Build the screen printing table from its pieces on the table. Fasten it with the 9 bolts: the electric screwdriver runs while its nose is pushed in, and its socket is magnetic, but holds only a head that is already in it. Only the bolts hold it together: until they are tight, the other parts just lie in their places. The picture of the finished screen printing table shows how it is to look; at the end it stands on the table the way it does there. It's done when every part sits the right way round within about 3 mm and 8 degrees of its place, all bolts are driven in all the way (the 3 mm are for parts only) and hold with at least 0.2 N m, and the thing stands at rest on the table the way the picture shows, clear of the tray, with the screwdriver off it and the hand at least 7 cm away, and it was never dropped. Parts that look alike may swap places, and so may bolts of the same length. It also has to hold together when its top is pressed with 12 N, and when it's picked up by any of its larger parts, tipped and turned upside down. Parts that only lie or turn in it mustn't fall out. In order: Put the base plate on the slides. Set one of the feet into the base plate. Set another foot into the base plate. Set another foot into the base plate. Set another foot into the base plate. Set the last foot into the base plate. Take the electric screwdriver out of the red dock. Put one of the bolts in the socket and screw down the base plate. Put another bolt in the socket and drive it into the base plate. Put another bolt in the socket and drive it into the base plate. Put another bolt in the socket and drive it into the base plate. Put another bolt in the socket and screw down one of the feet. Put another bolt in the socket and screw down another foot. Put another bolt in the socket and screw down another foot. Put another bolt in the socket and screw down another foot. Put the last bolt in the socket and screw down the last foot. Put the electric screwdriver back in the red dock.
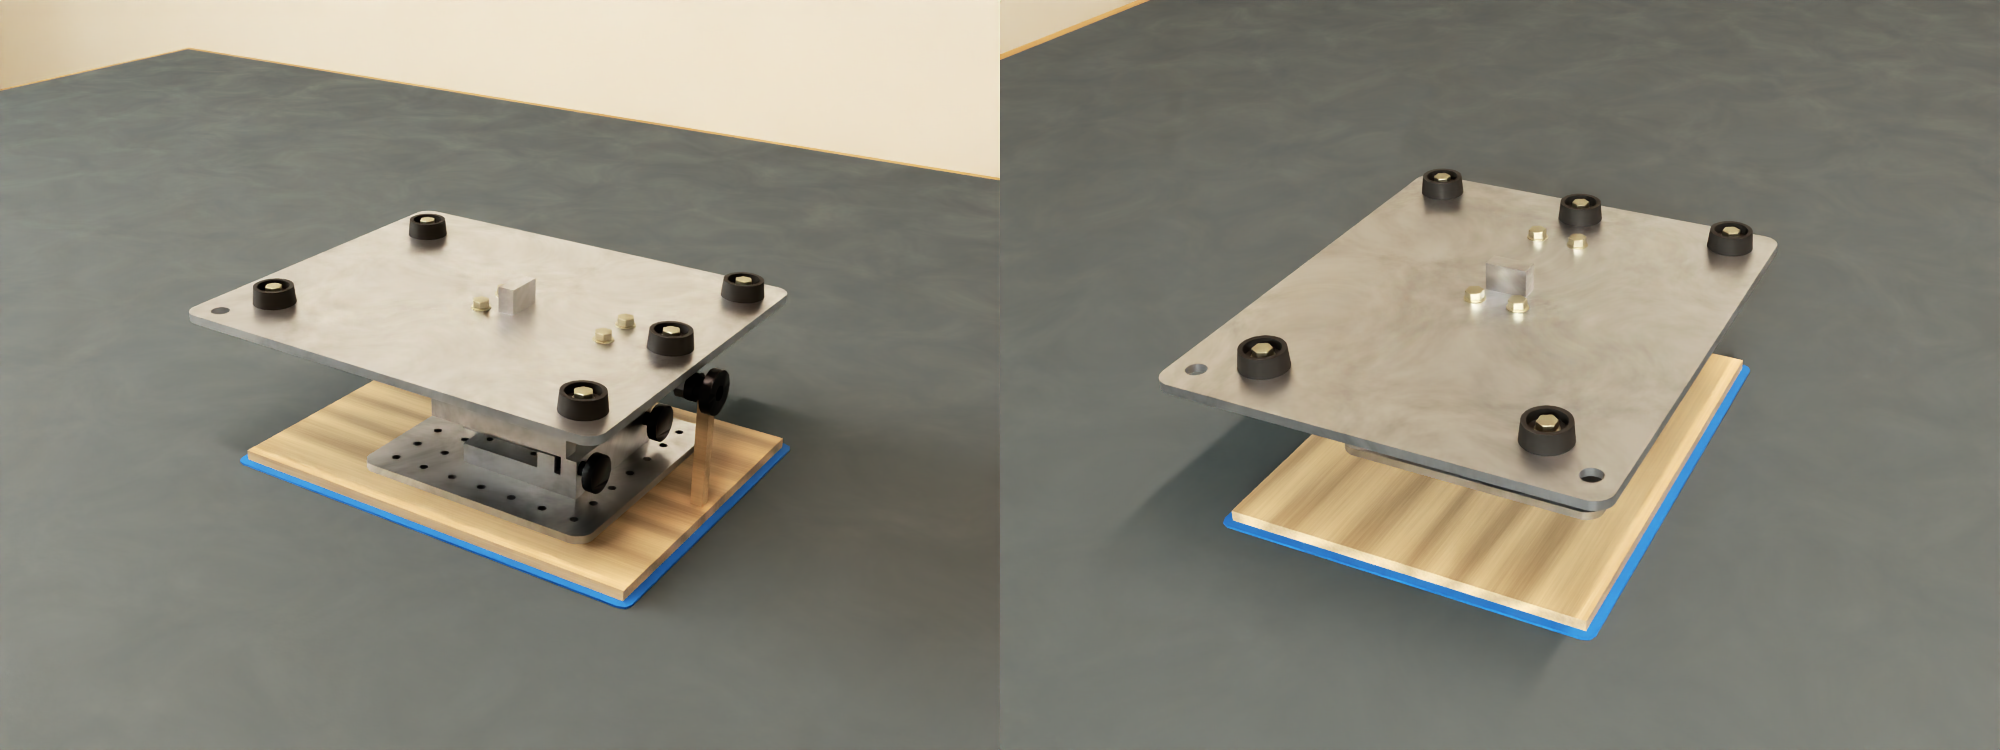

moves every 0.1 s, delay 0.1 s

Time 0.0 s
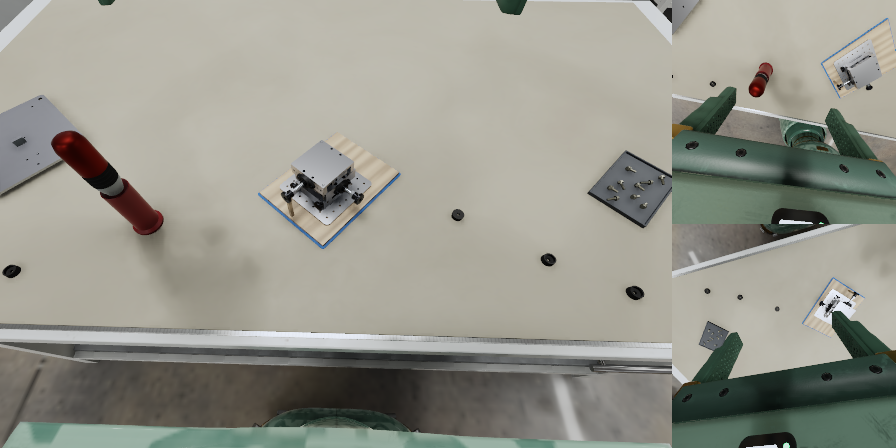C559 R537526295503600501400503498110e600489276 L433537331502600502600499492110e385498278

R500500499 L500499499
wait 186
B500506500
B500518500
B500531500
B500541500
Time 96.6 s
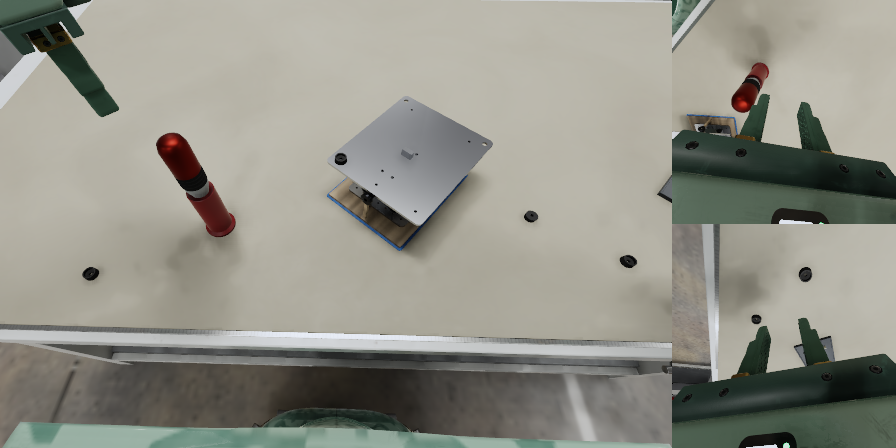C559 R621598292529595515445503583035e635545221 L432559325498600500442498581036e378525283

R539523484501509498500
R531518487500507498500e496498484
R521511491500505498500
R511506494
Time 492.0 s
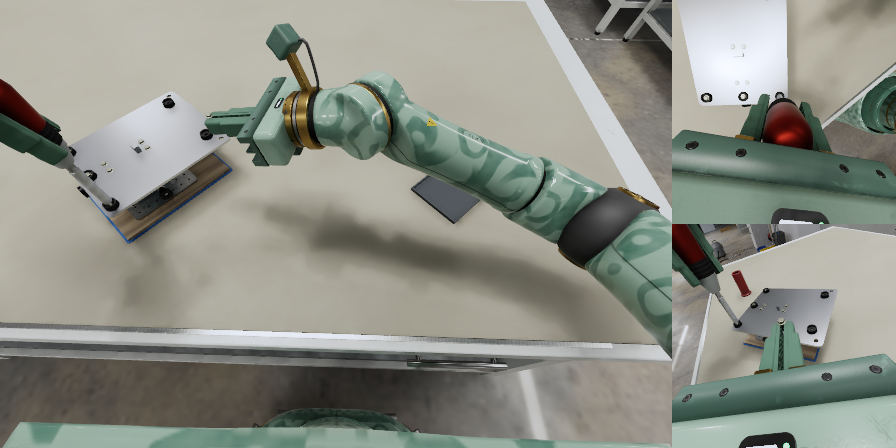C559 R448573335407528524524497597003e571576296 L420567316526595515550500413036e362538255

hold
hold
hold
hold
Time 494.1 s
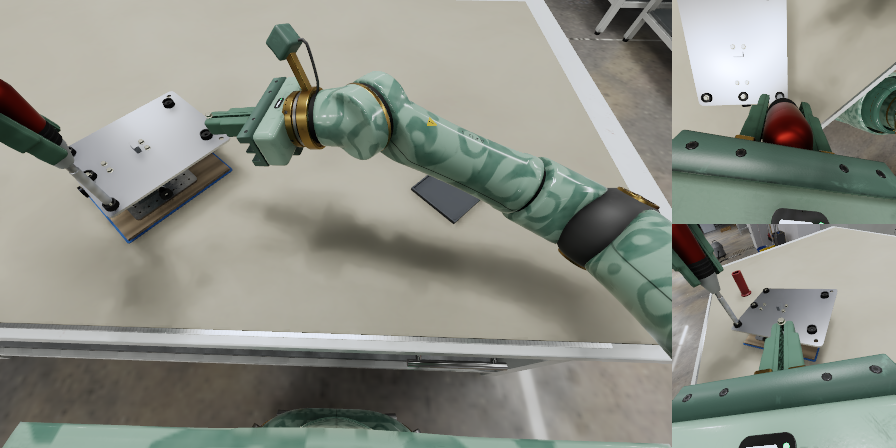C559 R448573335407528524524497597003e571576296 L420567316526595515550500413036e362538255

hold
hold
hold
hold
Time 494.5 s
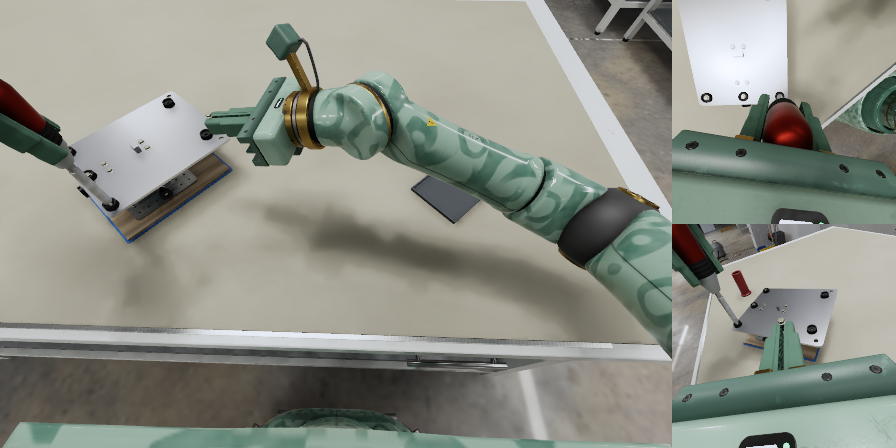C559 R448573335407528524524497597003e571576296 L420567316526595515550500413036e362538255

hold
hold
hold
hold
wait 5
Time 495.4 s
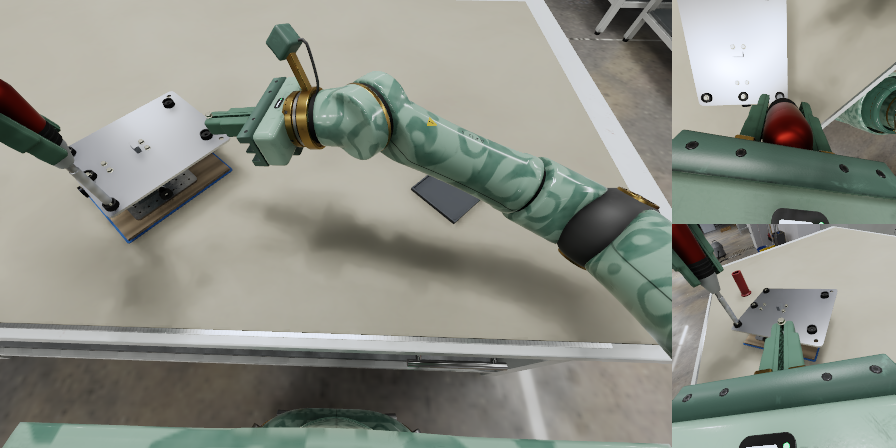C559 R448573335407528524524497597003e571576296 L420567316526595515550500413036e362538255

hold
hold
hold
hold
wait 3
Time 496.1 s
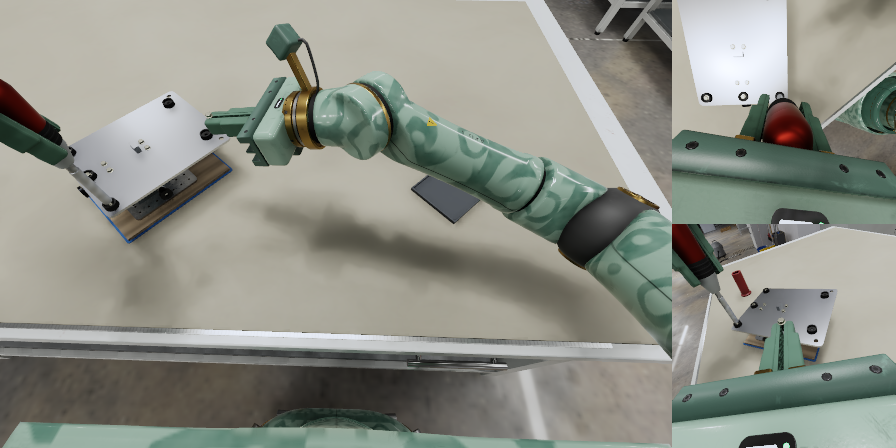C559 R448573335407528524524497597003e571576296 L420567316526595515550500413036e362538255

hold
hold
hold
hold
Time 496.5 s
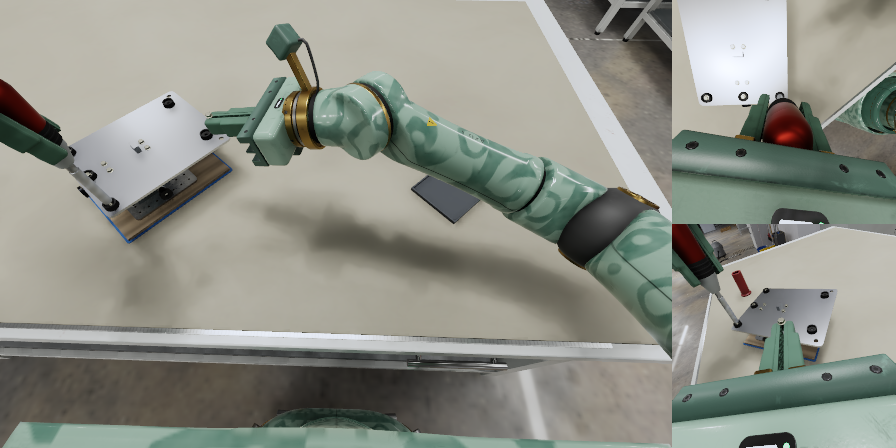C559 R448573335407528524524497597003e571576296 L420567316526595515550500413036e362538255

hold
hold
hold
hold
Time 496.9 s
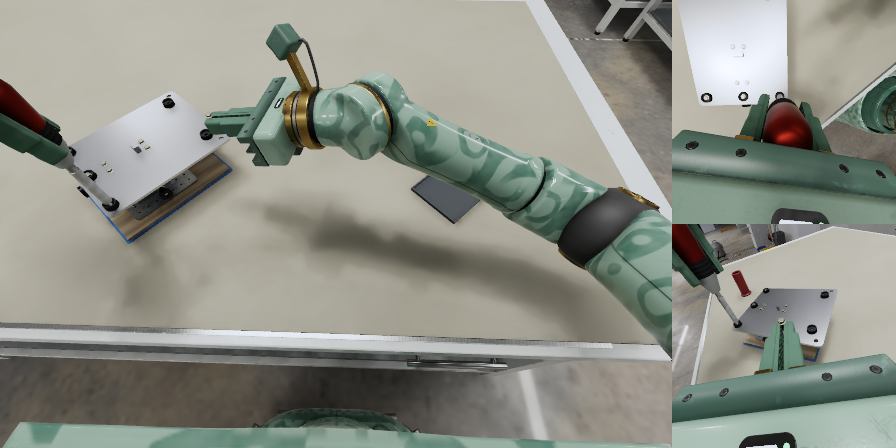C559 R448573335407528524524497597003e571576296 L420567316526595515550500413036e362538255

hold
hold
hold
hold
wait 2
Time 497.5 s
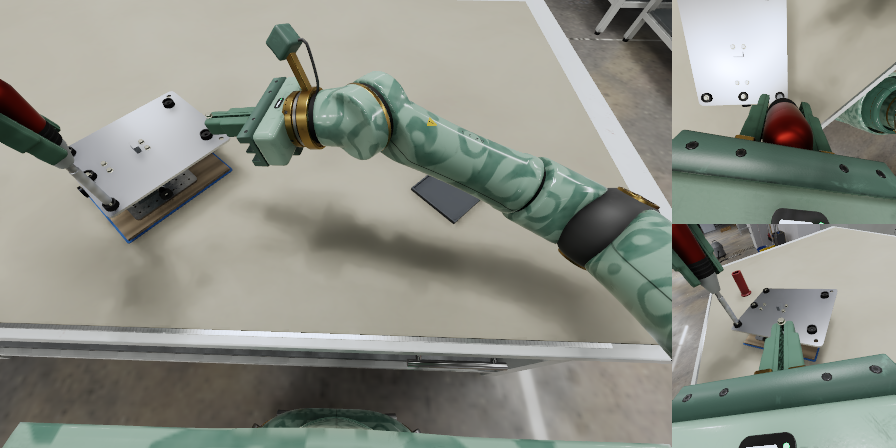C559 R448573335407528524524497597003e571576296 L420567316526595515550500413036e362538255

L500498501
hold
L500497502
L500497502
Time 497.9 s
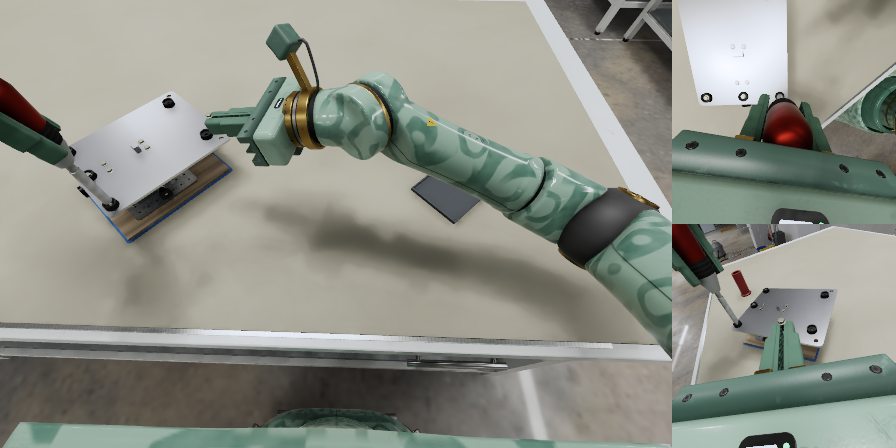C559 R448573335407528524524497597003e571576296 L420567316526595515550500413036e362538256

hold
hold
hold
hold
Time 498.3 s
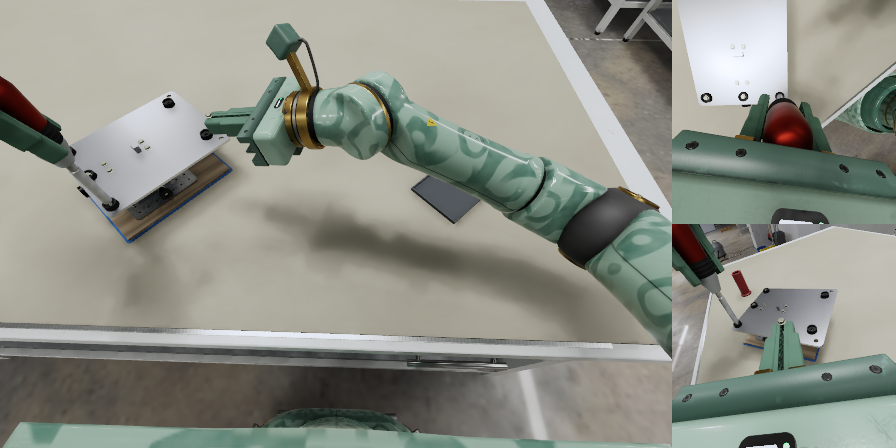C559 R448573335407528524524497597003e571576296 L420567316526596514550499413036e362539256

hold
hold
hold
hold
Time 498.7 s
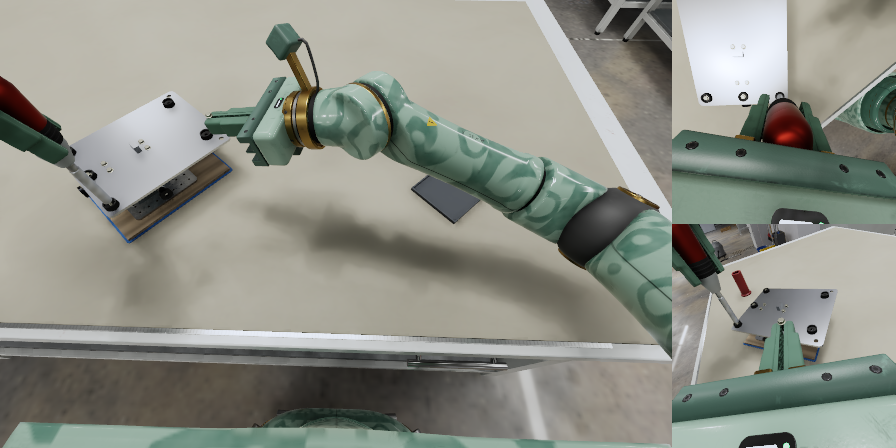C559 R448573335407528524524497597003e571576296 L420567316526596514550499413036e362539256

hold
hold
hold
hold
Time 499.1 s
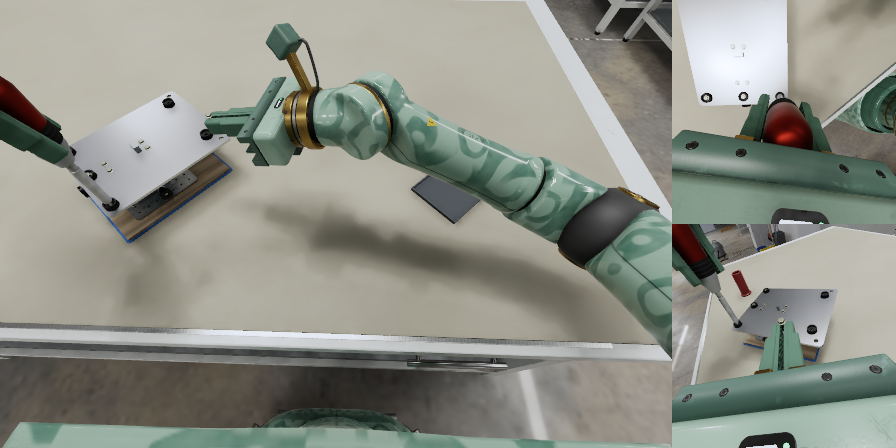C559 R448573335407528524524497597003e571576296 L420567316526596514550499413036e362539256

hold
hold
hold
hold
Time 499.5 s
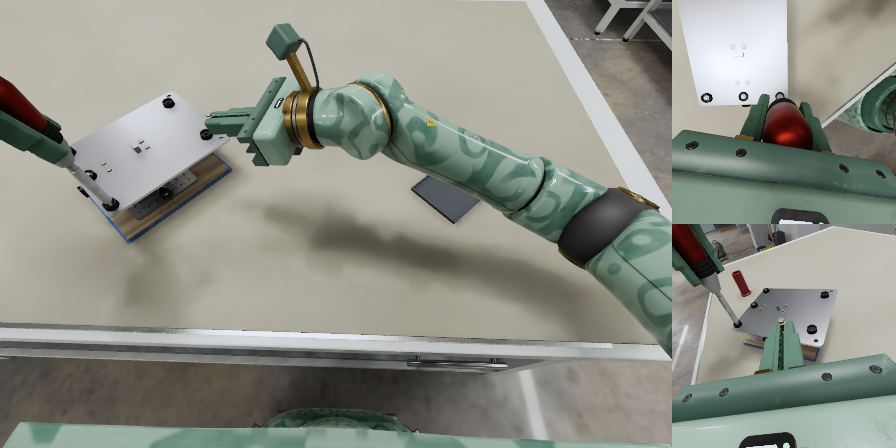C559 R448573335407528524524497597003e571576296 L420567316526596514550499413036e362539256

hold
hold
hold
hold
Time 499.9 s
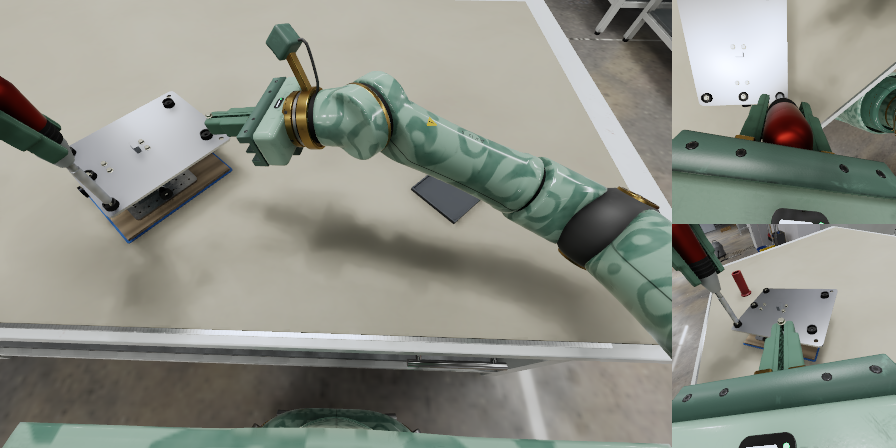C559 R448573335407528524524497597003e571576296 L420567316526596514550499413036e362539256

hold
hold
hold
hold
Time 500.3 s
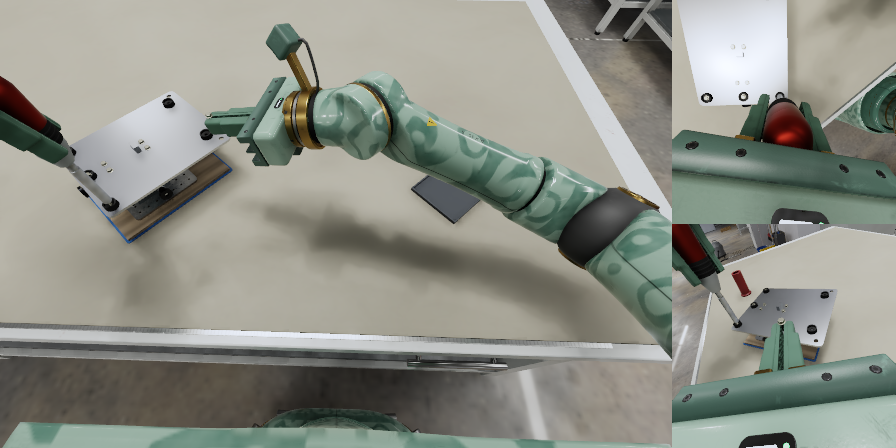C559 R448573335407528524524497597003e571576296 L420567316526596514550499413036e362539256

hold
hold
hold
hold
hold
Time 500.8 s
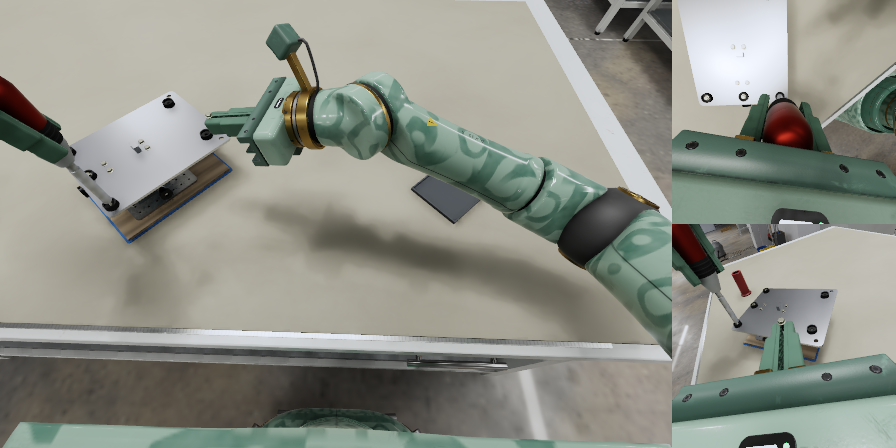C559 R448573335407528524524497597003e571576296 L420567316526596514550499413036e362539256

hold
hold
hold
hold
hold
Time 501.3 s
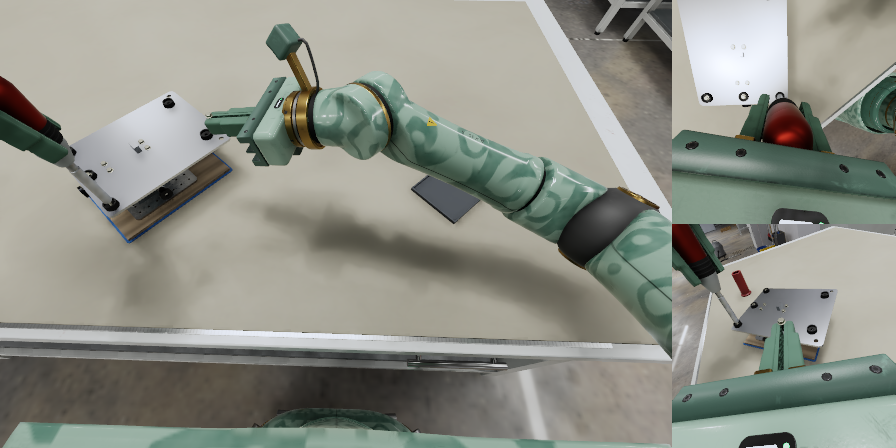C559 R448573335407528524524497597003e571576296 L420566316526596514550499413036e362539256

hold
hold
hold
hold
hold
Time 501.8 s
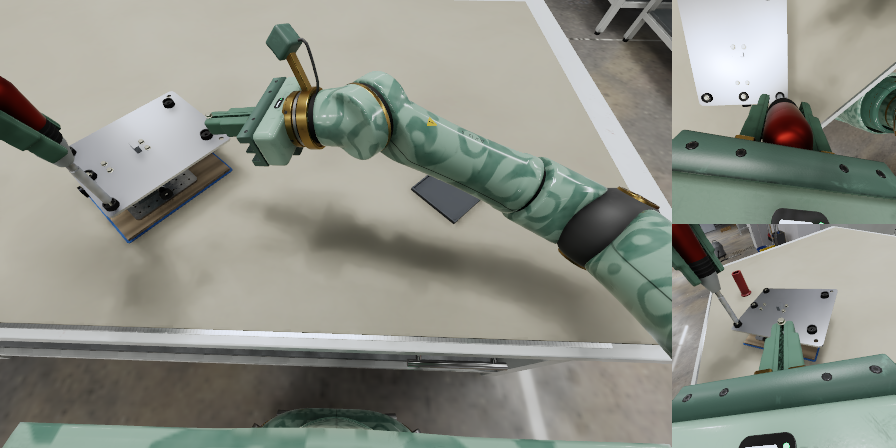C559 R448573335407528524524497597003e571576296 L420566316526596514550499414036e362539256

hold
hold
L500499501
hold
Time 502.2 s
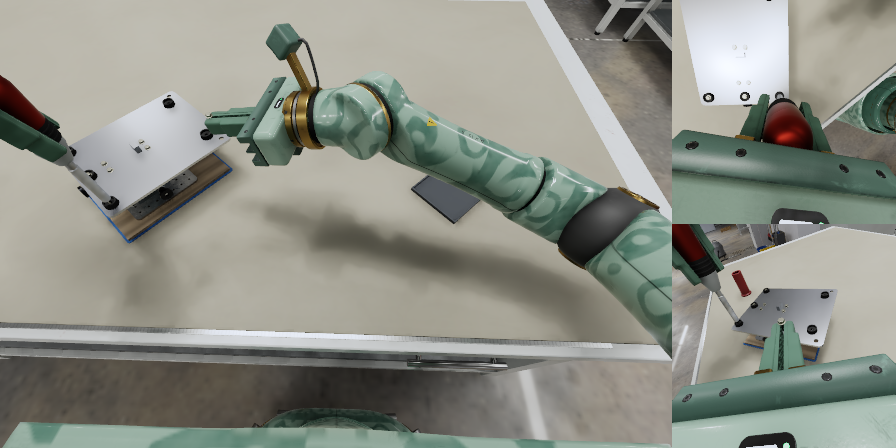C559 R448573335407528524524497597003e571576296 L419566316525595516550501414036e362538256

hold
hold
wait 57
L501497499
L501497498
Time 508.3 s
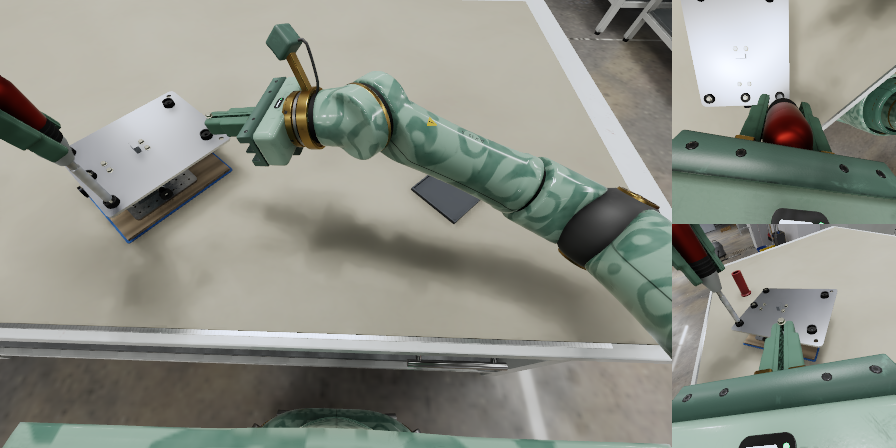C559 R448573335407528524524497597003e571576295 L419566316525595516550501413036e362539256

L501498498
hold
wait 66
L500499499
L500502499
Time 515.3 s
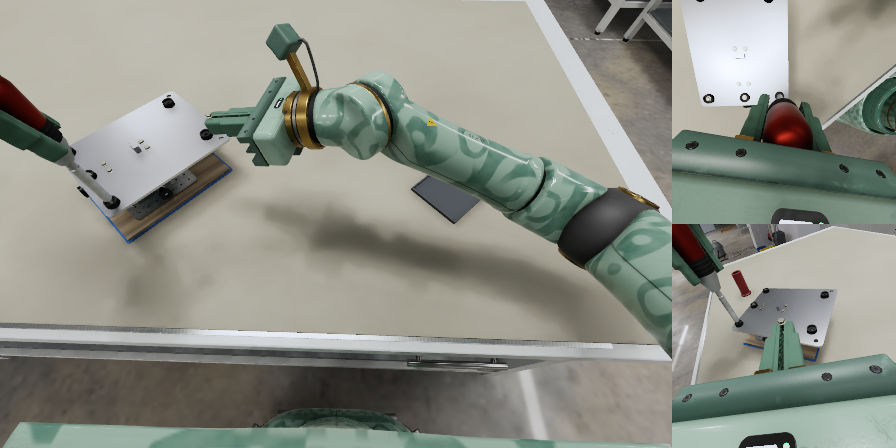C559 R448573335407528524524497597003e571576295 L420566316525595516550501413036e362538256

L500504499
L500505499
L500506499
L500505500
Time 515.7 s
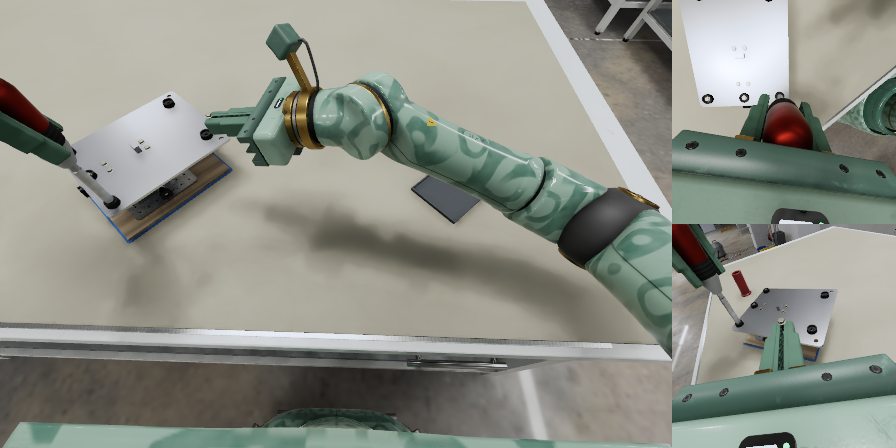C559 R448573335407528524524497597003e571576296 L420567316525595516550501414036e362539255

L500504500
hold
hold
hold
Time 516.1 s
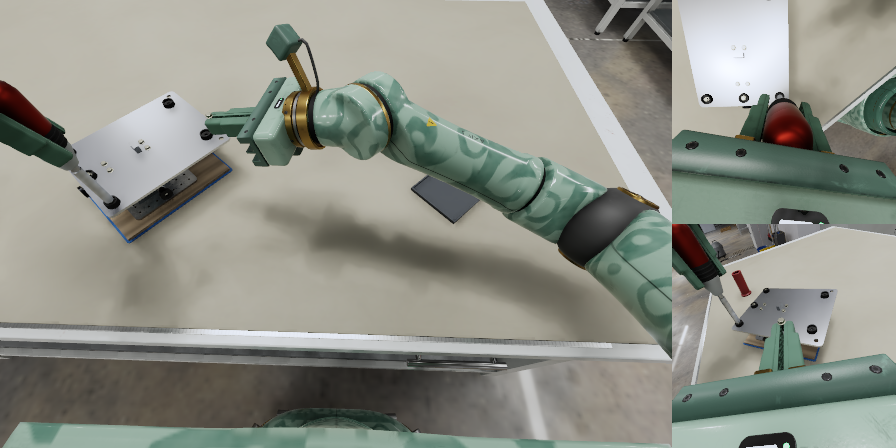C559 R448573335407528524524497597003e571576296 L420568316525595516550501414036e362539255

L501504500
hold
hold
L500504500
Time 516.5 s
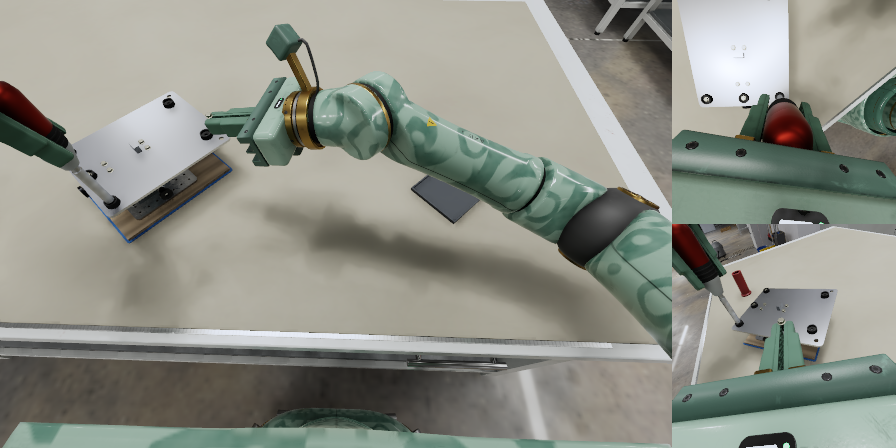C559 R448573335407528524524497597003e571576296 L420568316525595516550501414036e362539255

hold
hold
hold
hold
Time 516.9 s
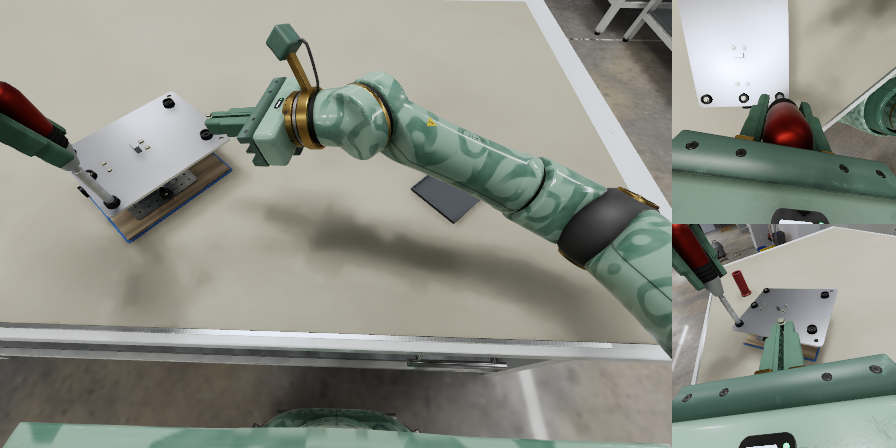C559 R448573335407528524524497597003e571576296 L420568316525595516550501414036e362539255

L500504499
hold
hold
hold
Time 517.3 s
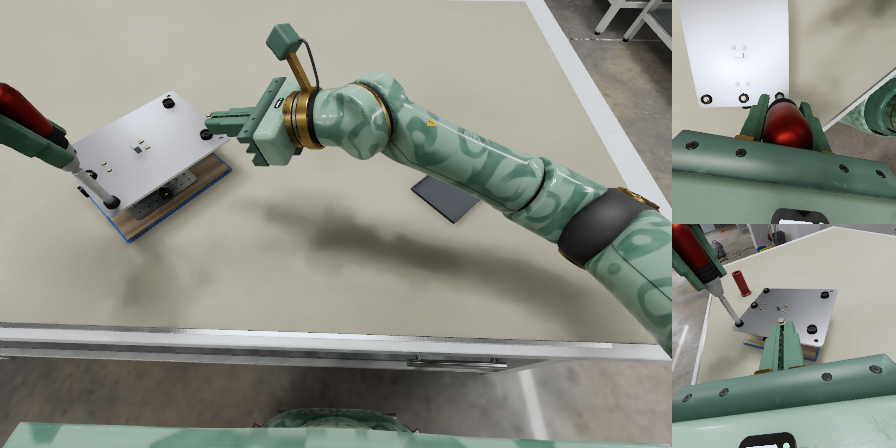C559 R448573335407528524524497597003e571576296 L420569316525595517550502414036e362539255

L501504500
hold
hold
L500504500
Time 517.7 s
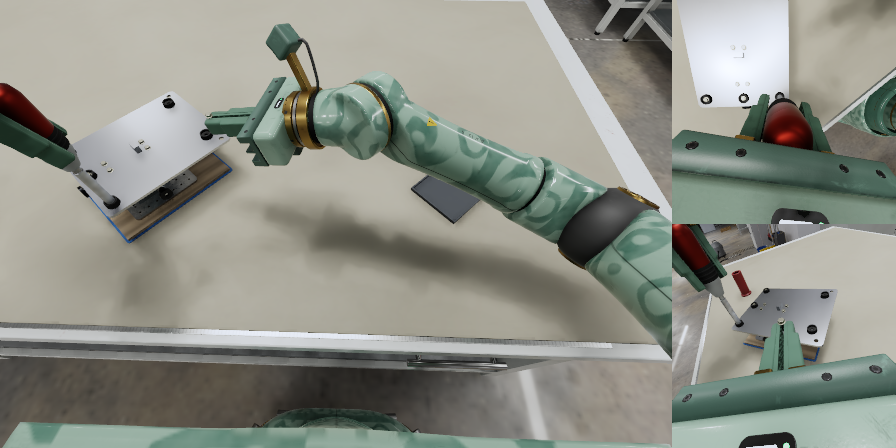C559 R448573335407528524524497597003e571576296 L420569316525595516550502414036e362539255

hold
hold
hold
hold
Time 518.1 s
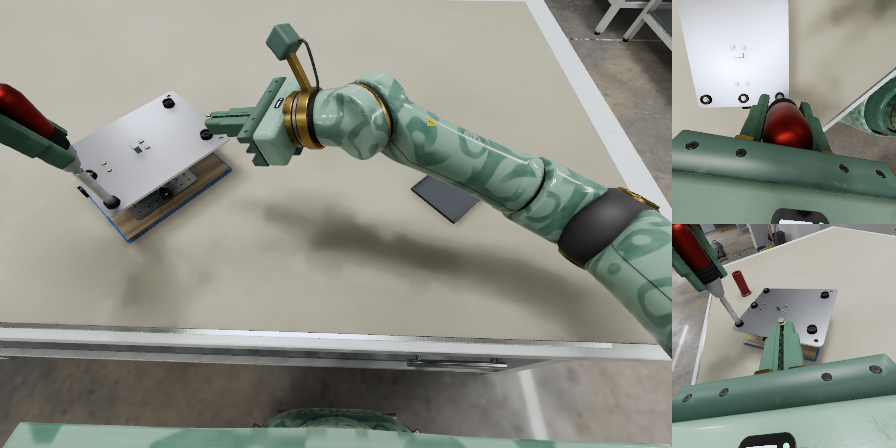C559 R448573335407528524524497597003e571576296 L420569316525595516550501413036e362539255

hold
hold
hold
hold
